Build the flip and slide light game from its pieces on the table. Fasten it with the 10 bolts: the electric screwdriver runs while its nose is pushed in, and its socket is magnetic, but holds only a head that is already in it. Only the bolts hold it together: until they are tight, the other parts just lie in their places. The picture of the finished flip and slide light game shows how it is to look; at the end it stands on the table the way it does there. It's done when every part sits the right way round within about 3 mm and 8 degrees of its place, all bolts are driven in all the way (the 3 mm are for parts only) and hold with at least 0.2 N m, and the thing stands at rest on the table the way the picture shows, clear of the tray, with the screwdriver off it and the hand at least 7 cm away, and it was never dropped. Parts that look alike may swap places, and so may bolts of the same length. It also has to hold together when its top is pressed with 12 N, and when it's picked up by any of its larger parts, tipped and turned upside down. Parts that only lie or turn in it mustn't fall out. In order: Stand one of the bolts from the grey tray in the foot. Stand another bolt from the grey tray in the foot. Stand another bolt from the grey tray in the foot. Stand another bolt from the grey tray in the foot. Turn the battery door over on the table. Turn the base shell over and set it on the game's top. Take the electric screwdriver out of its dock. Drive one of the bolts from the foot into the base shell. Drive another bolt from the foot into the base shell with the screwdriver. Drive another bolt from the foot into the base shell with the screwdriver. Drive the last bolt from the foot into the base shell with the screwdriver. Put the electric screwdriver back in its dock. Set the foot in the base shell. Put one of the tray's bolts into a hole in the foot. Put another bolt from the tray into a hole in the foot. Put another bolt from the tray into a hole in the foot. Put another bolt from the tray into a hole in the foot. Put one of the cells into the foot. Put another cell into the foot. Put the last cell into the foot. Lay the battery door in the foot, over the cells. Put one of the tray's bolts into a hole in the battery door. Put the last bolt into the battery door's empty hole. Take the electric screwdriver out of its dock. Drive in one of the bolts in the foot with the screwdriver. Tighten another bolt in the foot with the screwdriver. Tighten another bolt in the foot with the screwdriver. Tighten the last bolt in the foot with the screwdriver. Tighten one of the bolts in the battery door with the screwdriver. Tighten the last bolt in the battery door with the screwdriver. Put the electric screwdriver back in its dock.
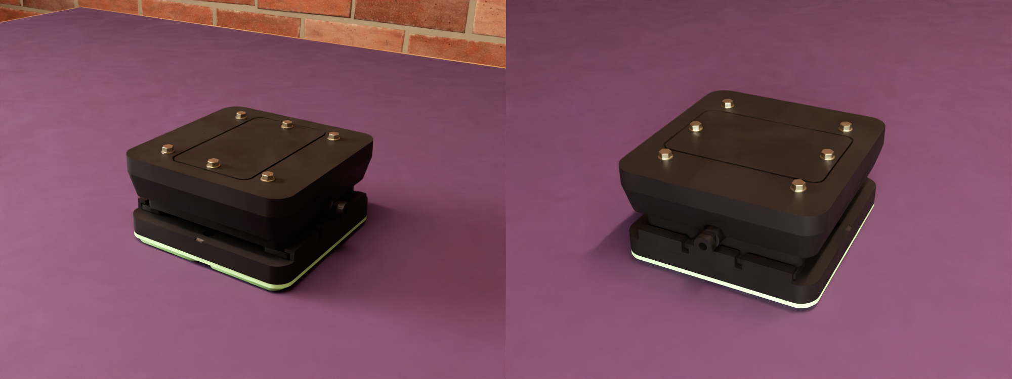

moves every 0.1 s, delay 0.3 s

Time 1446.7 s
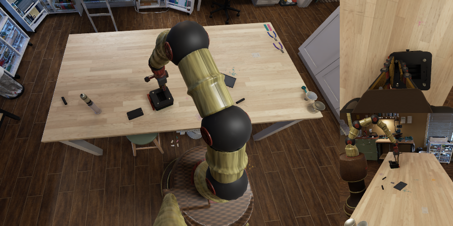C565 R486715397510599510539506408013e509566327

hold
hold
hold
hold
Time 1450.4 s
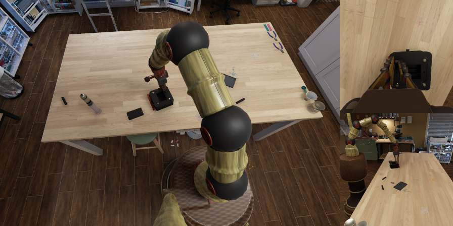C565 R486715397510599510539506408013e509566327

hold
hold
hold
hold
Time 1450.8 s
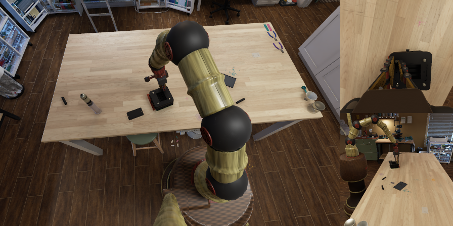C565 R486715397510599510539506408013e509566327

hold
hold
hold
hold
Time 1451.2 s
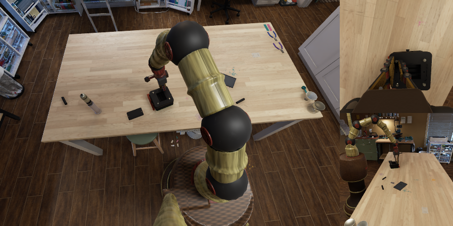C565 R486715397510599510539506408013e509566327

hold
hold
hold
hold
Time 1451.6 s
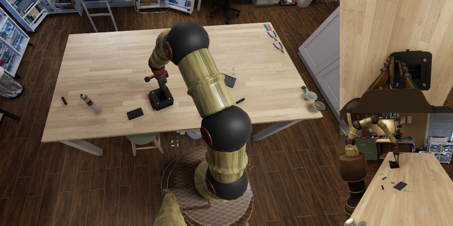C565 R486715397510599510539506408013e509566327

hold
hold
hold
hold
hold
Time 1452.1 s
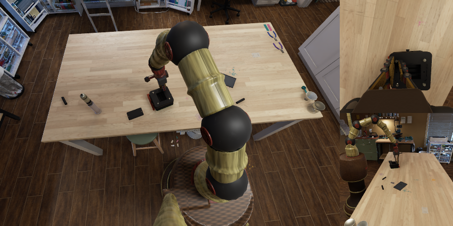C565 R486715397510599510539506408013e509566327

hold
hold
hold
hold
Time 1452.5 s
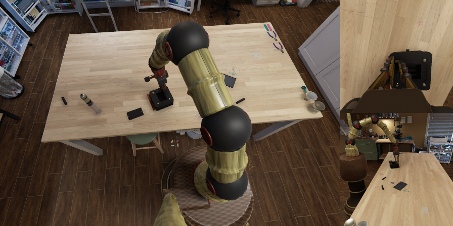C565 R486715397510599510539506408013e509566327

hold
hold
hold
hold
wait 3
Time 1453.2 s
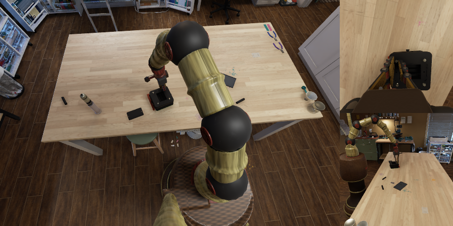C565 R486715397510599510539506408013e509566327

hold
hold
hold
hold
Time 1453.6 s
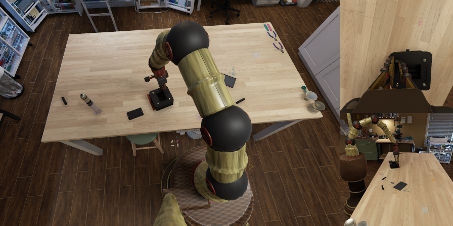C565 R486715397510599510539506408013e509566327

hold
hold
hold
hold
hold
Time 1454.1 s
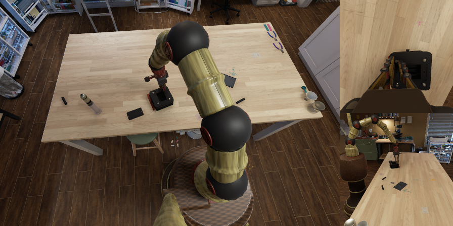C565 R486715397510599510539506408013e509566327

hold
hold
hold
hold
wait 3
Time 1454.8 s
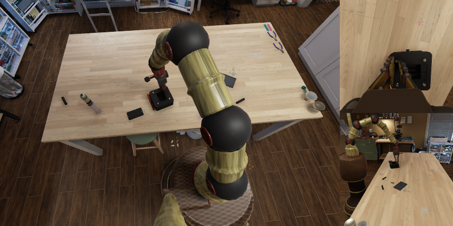C565 R486715397510599510539506408013e509566327

R501498499
R501494499
R503488499
R514484499501501499500
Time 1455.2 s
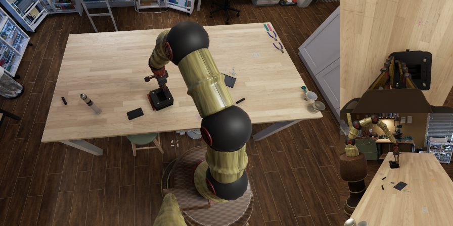C565 R486715397510599510539506408013e509566327

R528484497501502498540
R543487495501503496540
R552489494501504495540
R555491493501505494540
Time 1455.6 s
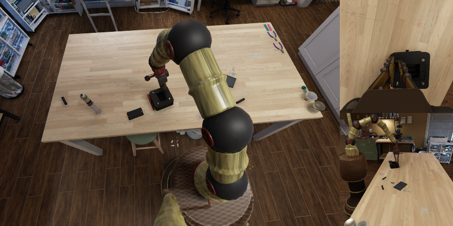C565 R488712397510599511538506408013e511563326

R555492493501505494540
R556493493501505494540
R557494492500505494540
R557494492500505494537
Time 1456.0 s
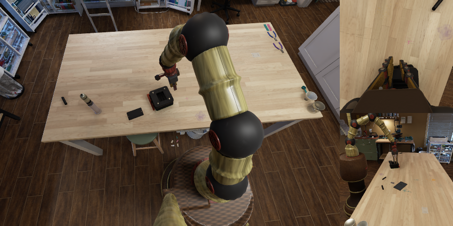C565 R507708395516598512534506406025e519558323

R556493492500505493500
R556493492501505493500
R556493492501505493500
R557493491501506493500
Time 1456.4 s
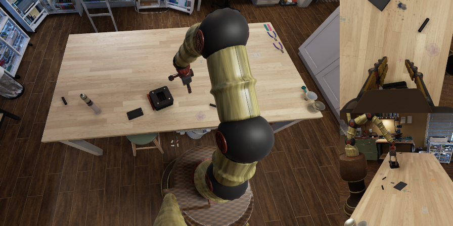C565 R532705392525596511527504404065e530555321

R557493491500506493500
R556493491500505494500
R556493490500505494500
R556493490500505493500
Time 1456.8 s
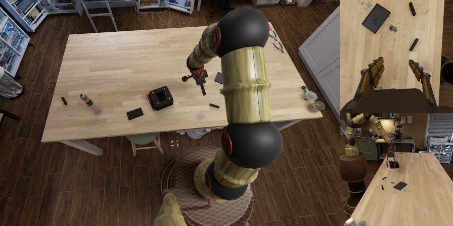C565 R555703389534593510520503402080e539553319

R555492491500505493500
R554494492500505493500e520504506
R554497491500505493500
R554501490500506493500
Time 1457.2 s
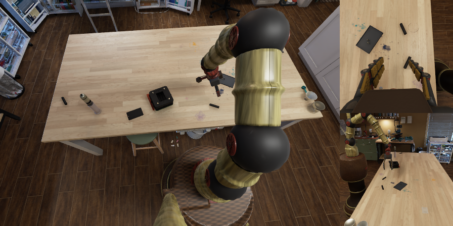C565 R577701386542590507513502401080e547553317

R554505489499506493500
R553511490499505493500
R550518490500505494500
R543528491500504494500
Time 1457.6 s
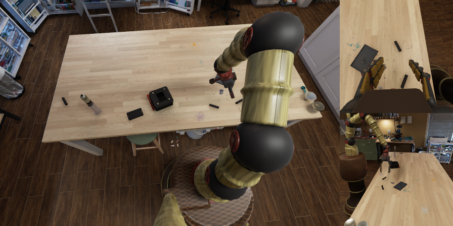C565 R599702382550587503505500400080e556557319

R535535492500503495500
R523540494500502496500
R513539496
R505527497
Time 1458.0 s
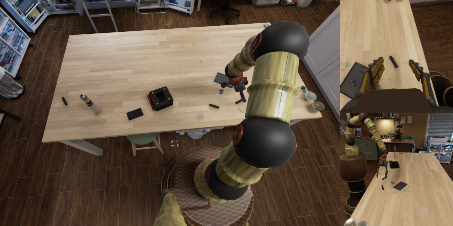C565 R616709379555583499499499400080e563564322

R501513498
R500503500
R499502499
R500502499
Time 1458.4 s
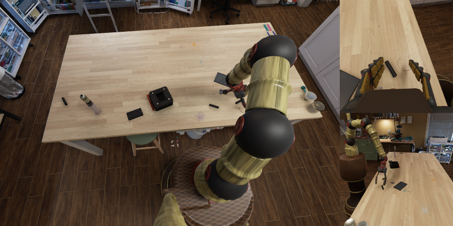C565 R623724377558582497497499400080e567576328

R500502499
hold
hold
hold
